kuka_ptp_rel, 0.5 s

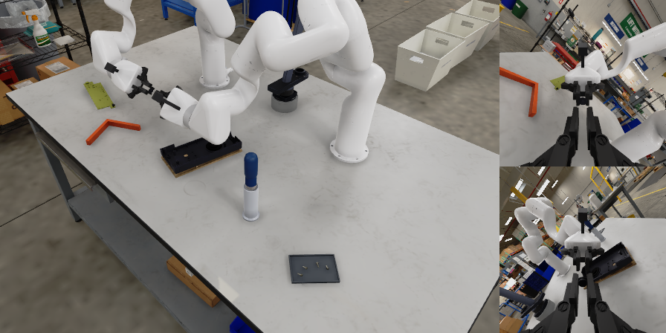R joints -10 25 -16 131 70 105 -115, 430 -243 159, 0 100 0, 71 0 -71, 11. L joints 6 33 30 123 114 63 -118, 430 -151 160, 0 -100 0, -71 0 71, 11. Camera 1011 800 818, -54 -52 -66, -70 72 0

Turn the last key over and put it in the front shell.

R: PTP_REL {A1 1.75, A2 -1.09, A3 1.74, A4 1.87, A5 2.57, A6 -1.92, A7 0.06}
R: GRIP(0.0)
